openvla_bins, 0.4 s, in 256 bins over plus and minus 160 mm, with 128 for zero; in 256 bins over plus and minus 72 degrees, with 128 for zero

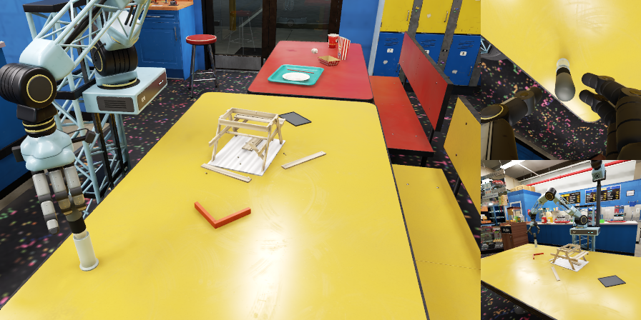R -418 88 880, 2 85 52, 47 45 -76, 61, tips 0 -43 175, 30 41 178, 0 41 178, -30 121 160. Base. Camera 729, -1 -87 -49

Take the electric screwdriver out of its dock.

128 166 149 131 129 127 103 128 128 128 128 128 128 128 128 128 128 128 128 128 128 128
